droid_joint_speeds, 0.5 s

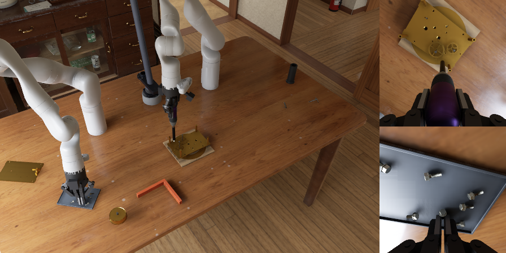R joints -65 48 -50 126 93 33 97, 427 -538 30, 25 -13 -96, 45 89 0, 3. L joints 82 35 47 86 -27 70 -67, 349 -71 212, 0 0 -100, 59 -81 0, 33. Camera 1343 -610 1194, -61 39 -69, 53 85 0

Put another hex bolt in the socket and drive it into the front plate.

[0.00, 0.00, 0.00, 0.00, 0.00, 0.00, 0.00, 1.00, 0.00, -0.01, 0.00, -0.02, 0.01, 0.02, -0.01, 1.00]
